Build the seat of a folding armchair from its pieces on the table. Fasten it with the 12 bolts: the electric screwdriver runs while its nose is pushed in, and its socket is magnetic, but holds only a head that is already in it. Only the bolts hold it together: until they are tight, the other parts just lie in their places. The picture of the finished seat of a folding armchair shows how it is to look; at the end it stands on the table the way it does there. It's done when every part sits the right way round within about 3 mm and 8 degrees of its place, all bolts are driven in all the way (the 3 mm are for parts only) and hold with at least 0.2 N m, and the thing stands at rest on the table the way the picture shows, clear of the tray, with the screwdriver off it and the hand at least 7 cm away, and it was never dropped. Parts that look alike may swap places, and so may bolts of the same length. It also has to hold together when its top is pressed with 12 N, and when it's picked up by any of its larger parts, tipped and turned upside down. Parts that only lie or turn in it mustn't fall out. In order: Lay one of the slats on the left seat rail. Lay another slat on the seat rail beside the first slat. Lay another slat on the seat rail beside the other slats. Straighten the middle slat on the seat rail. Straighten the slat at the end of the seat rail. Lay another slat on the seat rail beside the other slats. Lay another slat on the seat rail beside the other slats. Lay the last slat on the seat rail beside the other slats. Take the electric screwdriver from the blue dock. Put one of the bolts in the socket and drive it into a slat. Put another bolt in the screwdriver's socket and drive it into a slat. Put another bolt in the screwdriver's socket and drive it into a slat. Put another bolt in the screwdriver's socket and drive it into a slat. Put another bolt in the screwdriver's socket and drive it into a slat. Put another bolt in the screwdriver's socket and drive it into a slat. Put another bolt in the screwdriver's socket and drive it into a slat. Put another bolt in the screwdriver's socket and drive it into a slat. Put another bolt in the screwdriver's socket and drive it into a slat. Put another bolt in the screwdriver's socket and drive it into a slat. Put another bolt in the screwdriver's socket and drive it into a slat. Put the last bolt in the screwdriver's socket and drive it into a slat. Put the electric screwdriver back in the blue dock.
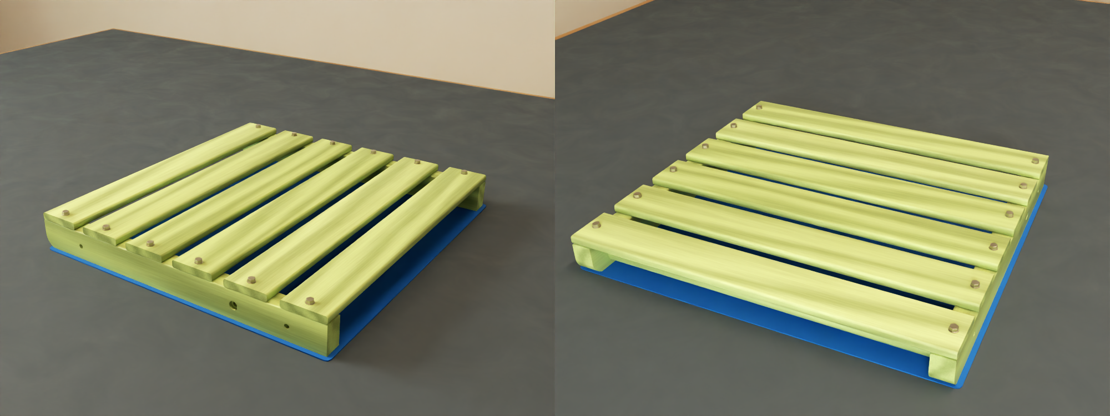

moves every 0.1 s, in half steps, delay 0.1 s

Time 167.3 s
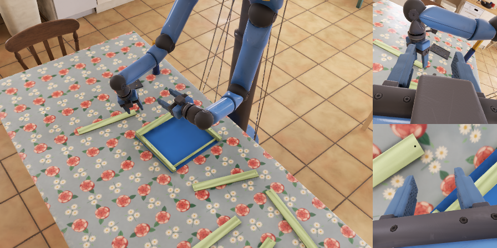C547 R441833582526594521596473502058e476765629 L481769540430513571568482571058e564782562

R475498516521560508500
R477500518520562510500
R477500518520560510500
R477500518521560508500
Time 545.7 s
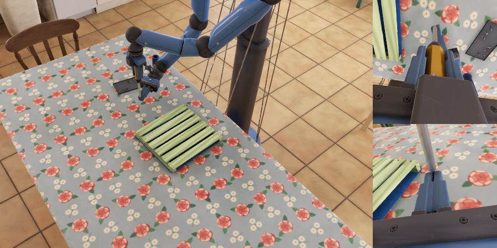C547 R447829597460518410409500541002e520760670 L447791597500600500442501582029e526740589

L501500498500536500500
L503500500500536500500
L503498502500536500500
L500498503500536500500
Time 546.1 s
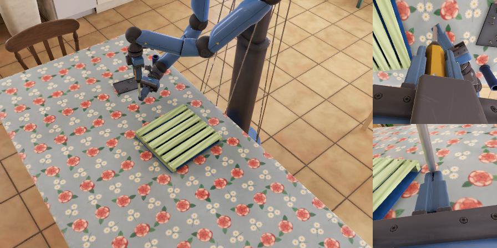C547 R447829597460518410409500540001e520760670 L447791597500600500467500594029e526740588

L500500503500536500500
L500500500500536500500
L500498500500536500500
L501498498500536500500
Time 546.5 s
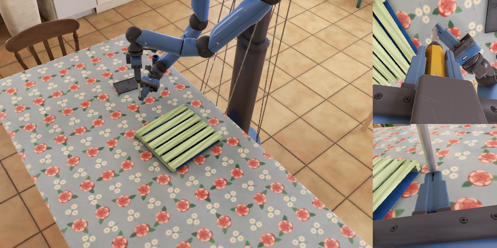C547 R447829597460518410409500540001e520760670 L447791597500600500495500600029e526740589

L500500500500536500500
L500500500500534500500
L502498501500534500500
L502498501500536500500
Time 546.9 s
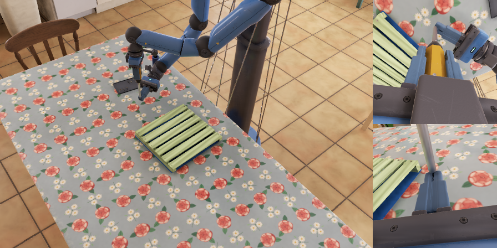C547 R447829597460518410409500540001e520760670 L447792597500600500522500598029e526740589

L502496501500536500500
L500496500500536500500
L500496500500536500500
L502496501500536500500
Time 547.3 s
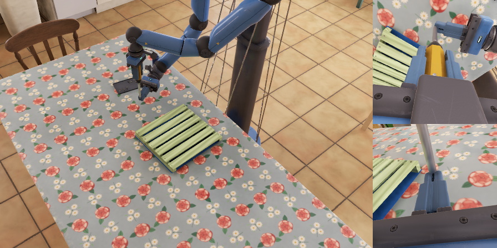C547 R447829597460517410409500540002e520760670 L447791597500600500545500589029e526740589

L502496501500528500500
L502498501498514499500
hold
hold
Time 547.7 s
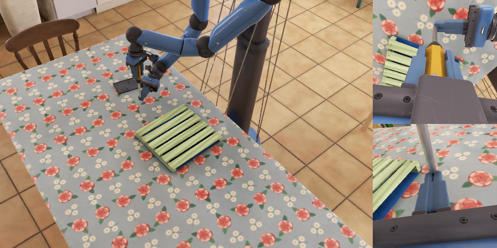C547 R447829597460518410409500540001e520760670 L447792597500600499560500580029e526740589

R500498500 L501496498500500500500
hold
hold
hold
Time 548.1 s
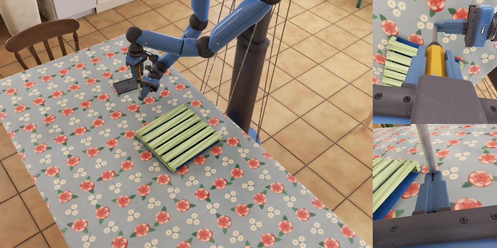C547 R447829597460518410409500540001e520760670 L447791597500600500560500580029e526740589

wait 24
R500500500500500500515
R500500500500500500508
hold
hold
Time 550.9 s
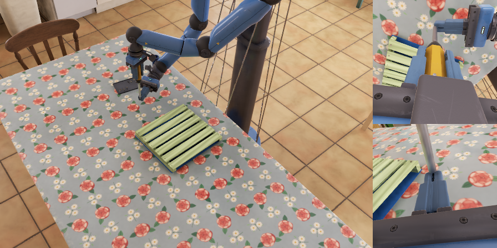C547 R447829597460518410408500540002e520760670 L447791597500600500559500580029e526740589

hold
hold
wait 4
R504502505
R509508522503500500500
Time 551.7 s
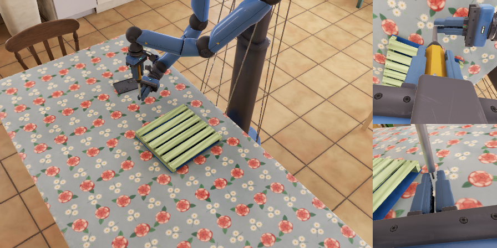C547 R447829597460518410409500540010e520760670 L447791597500600499560500580029e526740589

R510514537510498497500 L502498494
R501516546524496491500 L507502478
R494514548541496486500 L510504460
R490514550549496484500 L515506444
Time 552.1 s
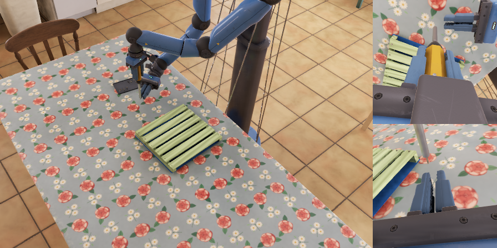C547 R448832605463531412408499538010e527759672 L448792593500600499559500580029e527741587

R489512552552498484500 L519508432
R488512553553498482500 L521510426
R489514559556496482500 L523510422
R485516566560494480500 L525512419
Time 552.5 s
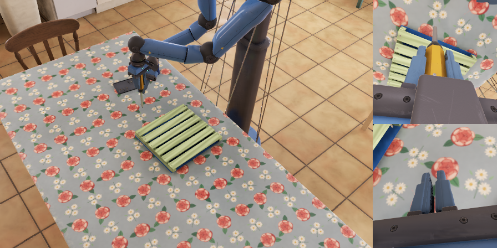C547 R445834617471567431407496536010e531759672 L452794578500600500560500580029e532744580

R483516572564494478500 L525512414
R484514575564496478500 L525512409
R485510576567496477500 L525512406
R485506576567494477500 L525512406
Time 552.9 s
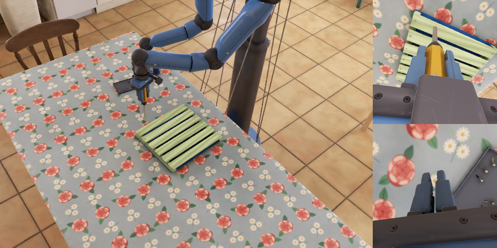C547 R441838634486594469405496531010e522760671 L457797559500600500560500580029e536746573

R485504576565494476500 L527512408
R485502576565494476500 L526512412
R485502571561494478500 L523512422
R487508558550494483500 L518510439
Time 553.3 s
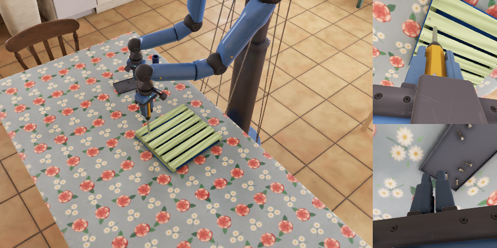C547 R438838650502599517403497526010e507759665 L463801539500600500560500580029e538746566

R493518532531496488500 L512510464
R498522513515498494500 L505510486500500500500
L502504497
R502502501 L503500500
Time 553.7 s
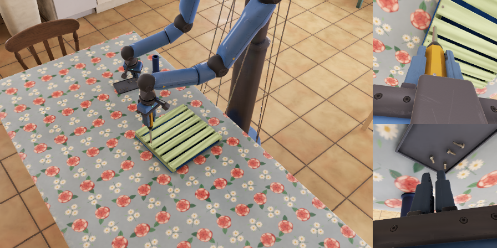C547 R436842657508593537403499524010e499757662 L465804531500600500560500580029e538746564

hold
L501500498
hold
L500498500
